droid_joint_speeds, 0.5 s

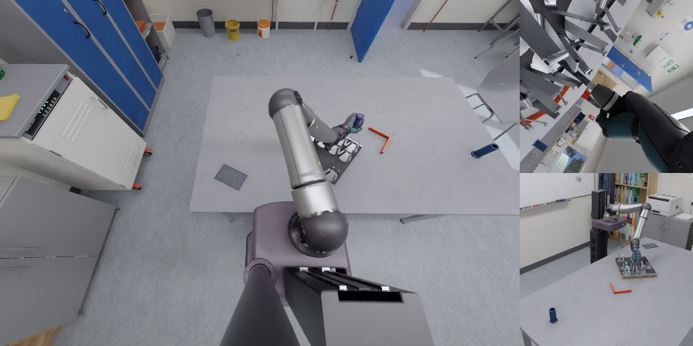R joints -14 80 -45 96 51 -41 -71, 573 -357 166, -2 -100 -8, 99 -1 -11, 0, tips 35 64 103, 20 37 69, 6 35 69, -9 31 64, -22 30 62. Torso joints 742. Base. Camera 2 155 844, 41 1 -91, 1 -100 0

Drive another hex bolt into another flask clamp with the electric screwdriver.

[-0.02, -0.03, -0.01, 0.02, 0.00, 0.02, -0.01, 1.00, 0.000, 0.000, 0.000, -0.003, 0.000, -0.002, 0.000, 0.000, 0.000, 0.000, 0.000, 0.000, 0.000, 0.000, 0.000, 0.000, 0.000, 0.000, 0.000]
